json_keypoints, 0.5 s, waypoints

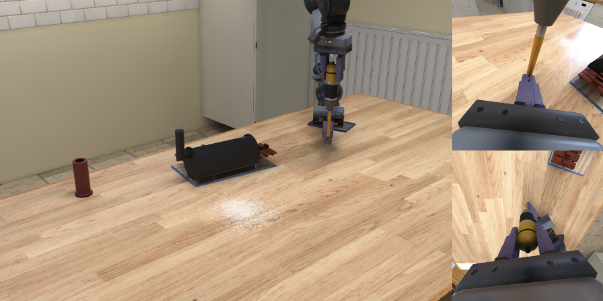R 481 0 268, -3 11 -99, -96 -27 0, 35. L 472 10 70, 59 -68 -43, -76 -65 -1, 2. Base. Camera 1435 -1183 647, -71 59 -38, 64 77 -1
{"right": {"points": [484.7, -13.3, 387.5, 507.7, 7.7, 268.3, 454.3, -7.3, 268.3]}, "left": {"points": [401.5, 91.7, 120.9, 464.2, 2.6, 69.5, 480.7, 16.6, 69.8]}, "base": [0.0, 0.0, 0.000]}

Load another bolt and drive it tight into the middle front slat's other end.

{"right": {"points": [485.0, -13.4, 388.1, 490.8, 2.8, 268.9, 471.5, -2.6, 268.9]}, "left": {"points": [401.4, 91.8, 120.7, 461.5, 0.3, 69.5, 483.4, 18.9, 69.9]}, "base": [0.0, 0.1, 0.000]}
